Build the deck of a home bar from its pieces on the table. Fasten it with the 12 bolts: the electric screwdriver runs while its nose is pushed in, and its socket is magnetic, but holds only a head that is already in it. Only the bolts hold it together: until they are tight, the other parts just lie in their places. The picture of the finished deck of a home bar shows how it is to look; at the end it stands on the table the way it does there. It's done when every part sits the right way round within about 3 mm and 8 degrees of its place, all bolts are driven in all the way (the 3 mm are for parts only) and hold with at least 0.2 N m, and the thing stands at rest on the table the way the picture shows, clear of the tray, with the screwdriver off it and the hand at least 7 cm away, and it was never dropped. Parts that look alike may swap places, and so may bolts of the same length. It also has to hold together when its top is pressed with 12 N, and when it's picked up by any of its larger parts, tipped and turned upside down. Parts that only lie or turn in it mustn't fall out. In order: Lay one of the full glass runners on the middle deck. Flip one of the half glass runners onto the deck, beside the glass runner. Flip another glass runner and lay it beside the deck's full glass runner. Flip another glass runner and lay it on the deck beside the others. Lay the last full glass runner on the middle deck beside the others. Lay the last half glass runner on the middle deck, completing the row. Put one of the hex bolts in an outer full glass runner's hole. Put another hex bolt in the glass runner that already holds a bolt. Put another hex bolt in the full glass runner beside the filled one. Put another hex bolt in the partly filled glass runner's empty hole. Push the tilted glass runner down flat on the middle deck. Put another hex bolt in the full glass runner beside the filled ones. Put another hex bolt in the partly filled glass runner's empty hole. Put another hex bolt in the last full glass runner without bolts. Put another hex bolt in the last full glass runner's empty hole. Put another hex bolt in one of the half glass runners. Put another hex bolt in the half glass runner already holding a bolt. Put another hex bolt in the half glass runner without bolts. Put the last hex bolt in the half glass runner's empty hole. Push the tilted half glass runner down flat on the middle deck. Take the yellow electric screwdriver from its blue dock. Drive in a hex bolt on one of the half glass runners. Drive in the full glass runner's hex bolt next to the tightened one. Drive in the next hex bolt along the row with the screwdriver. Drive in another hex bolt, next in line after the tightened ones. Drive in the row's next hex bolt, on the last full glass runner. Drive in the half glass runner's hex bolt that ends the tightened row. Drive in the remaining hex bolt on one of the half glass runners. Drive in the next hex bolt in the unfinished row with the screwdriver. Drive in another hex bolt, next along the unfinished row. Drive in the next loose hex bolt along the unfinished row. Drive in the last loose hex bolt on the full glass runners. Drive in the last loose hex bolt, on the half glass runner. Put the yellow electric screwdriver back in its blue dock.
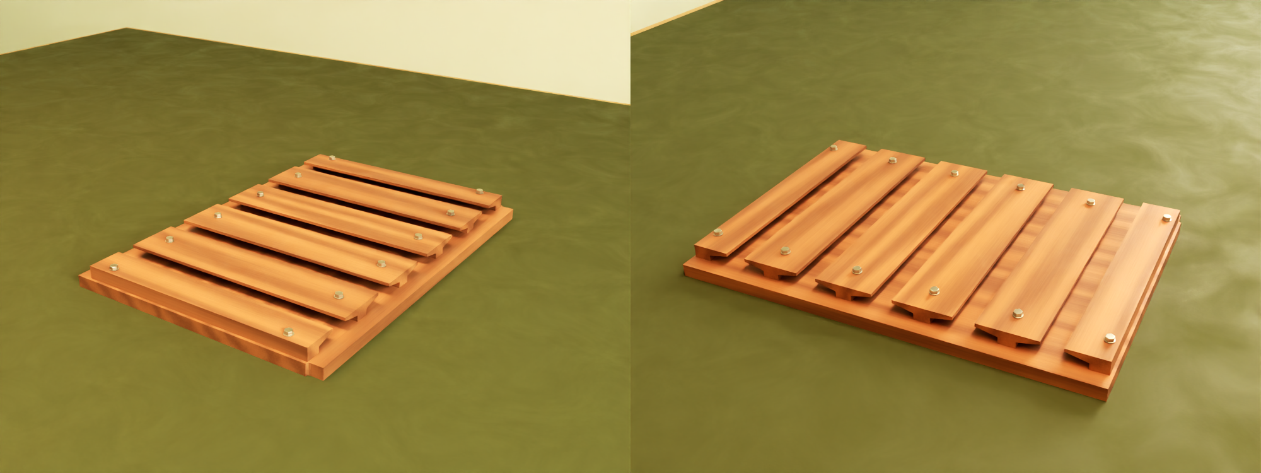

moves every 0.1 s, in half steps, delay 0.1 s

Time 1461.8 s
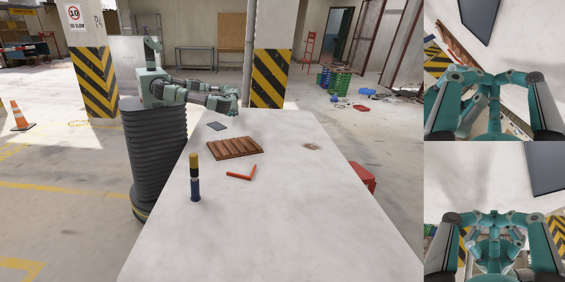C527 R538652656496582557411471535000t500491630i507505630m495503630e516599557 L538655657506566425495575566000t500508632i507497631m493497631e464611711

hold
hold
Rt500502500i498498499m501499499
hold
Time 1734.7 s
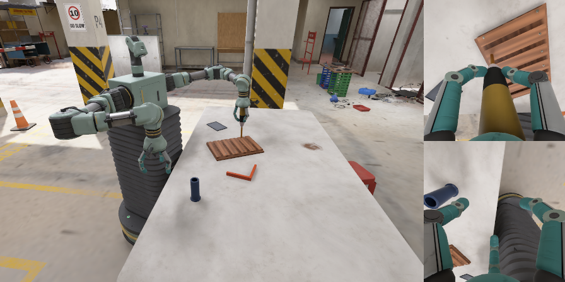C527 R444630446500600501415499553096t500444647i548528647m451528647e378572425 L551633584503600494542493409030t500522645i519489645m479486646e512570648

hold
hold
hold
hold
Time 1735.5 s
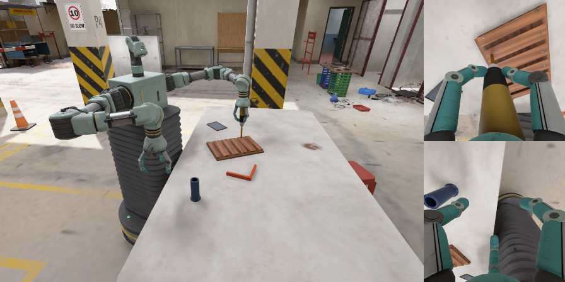C527 R444630446500600501415499553096t500444647i548528647m451528647e378572425 L551634585503600494542493409030t500522645i519489645m479486646e512570648

hold
L500520504
hold
hold
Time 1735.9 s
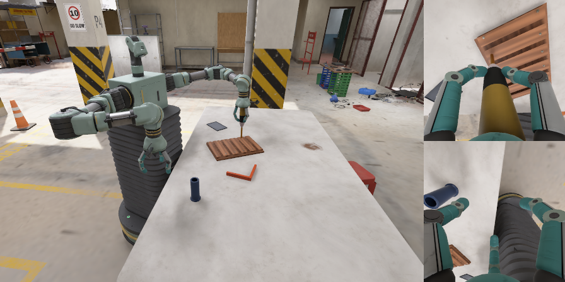C527 R444630446500600501415499553096t500444647i548528647m451528647e378572425 L551634585503600494542493409030t500522645i519489645m479486646e512570648

hold
hold
hold
hold
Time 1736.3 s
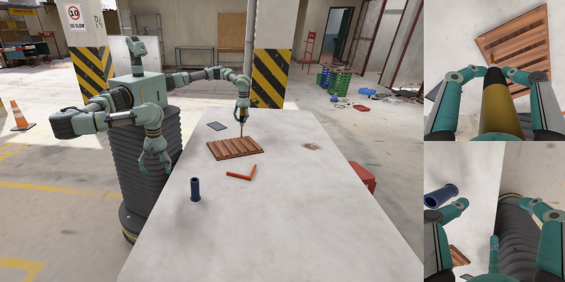C527 R444630446500600501415499553096t500444647i548528647m451528647e378572425 L551634585503600494542493409030t500522645i519489645m479486646e512570648

hold
hold
hold
L498518504
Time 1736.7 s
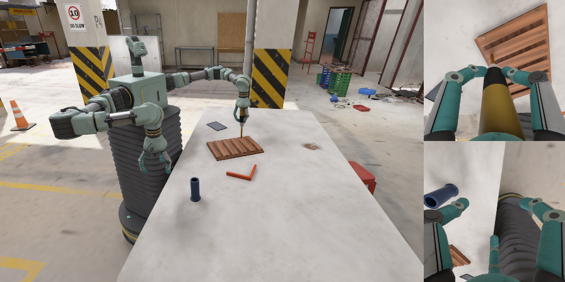C527 R444630446500600501415499553096t500444647i548528647m451528647e378572425 L551634585503600494542493409030t500522645i519489645m479486646e512570648

hold
hold
hold
hold
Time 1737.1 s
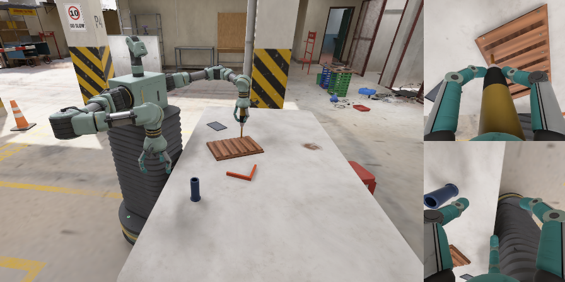C527 R445630446500600501415499553096t500444647i548528647m451528647e378572425 L551634585503600494542493410030t500522645i519488645m478487646e512570648

hold
hold
hold
hold
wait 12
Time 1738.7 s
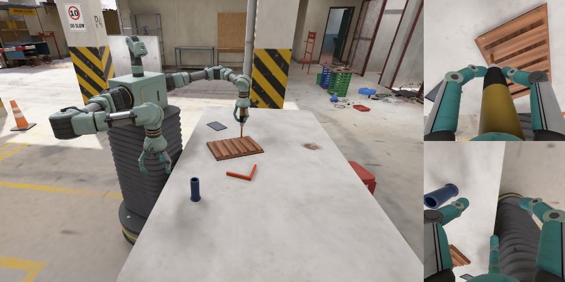C527 R444630446500600501415499553096t500444647i548528647m451528647e378572425 L551634585503600494542493409030t500522645i519489645m479487646e512570648

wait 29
L496514502500500500500
L490508496504500496500
L482500489510500488500
L473500479517500483500
L465500473521500477500
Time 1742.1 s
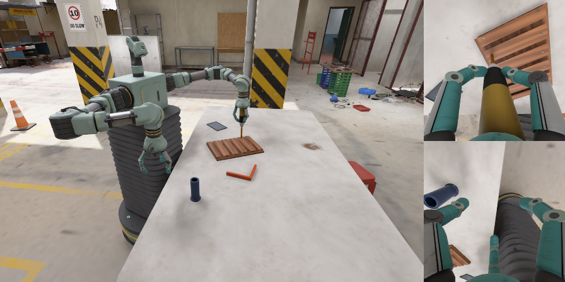C527 R445630446500600501415499553096t500444647i548528647m451528647e378572425 L551634584505600496542494409030t500522645i519489645m479487646e512570647

L459502466525500471500
L457504462529500469500
L457508462529500469500
L461512463527500471500
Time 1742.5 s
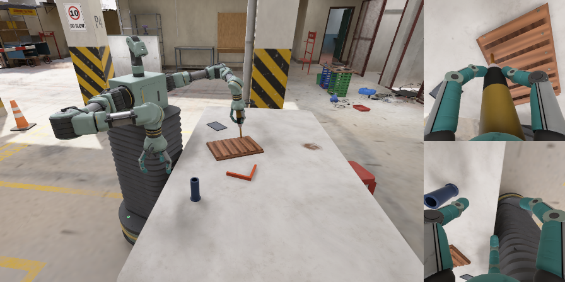C527 R445630446500600501415499553096t500444647i548528647m451528647e377572425 L546634580518598509542500409030t500522645i519489645m479486646e514566641

L465512469523500475500
L469508475519500479500m539524468
L477502481513500484500
L482496489508502490500i463520470
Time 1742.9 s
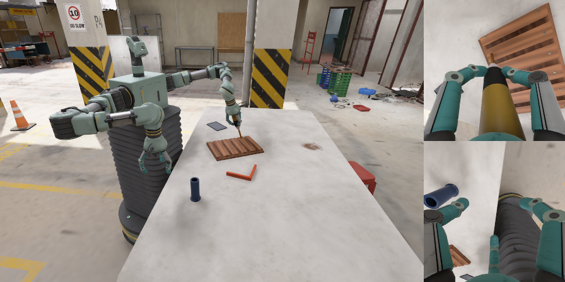C527 R445630446500600501415499553096t500444647i548528647m451528647e377572425 L541636575532592522542507410030t500522645i519489645m479486646e516563630

L492486496502500496500
L496480502496500504500
L502470508490500510500
L504464512485500515500
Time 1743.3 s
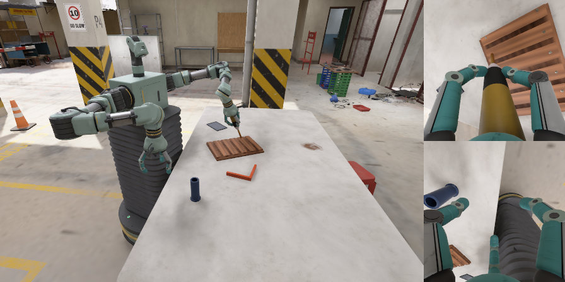C527 R445630446500600501415499553096t500444647i548528647m451528647e377572425 L539635573536590525542509410030t500523645i519490645m479486646e517562626

L499460518479500519500
L493462522475500525500m539525468
L485468527471500529500
L481474531469500531500
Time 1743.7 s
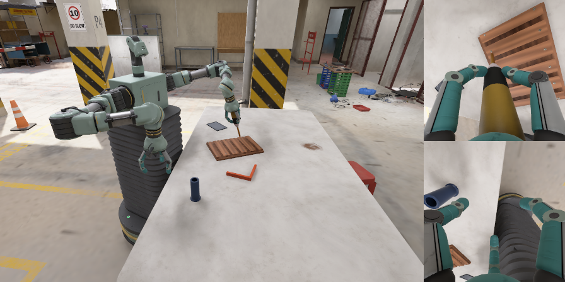C527 R445630446500600501415499553096t500444647i548528647m451528647e377572425 L539631575527595517542504409030t500523645i519489645m479487646e515562634

L477480531469500533500
L479482529469500531500
L483486523475500525500
L487490518481500517500
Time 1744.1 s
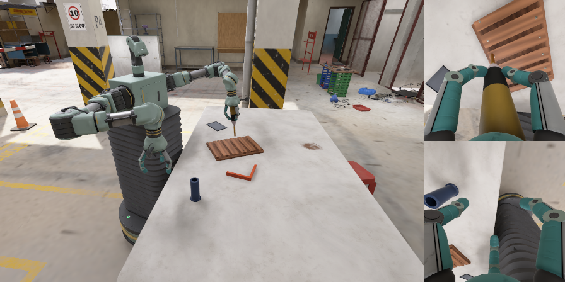C527 R445630446500600501415499553096t500444647i548528647m451528647e377572425 L536628579511599501542497409030t500523645i519489645m479487646e512565646

L492492512
hold
hold
hold
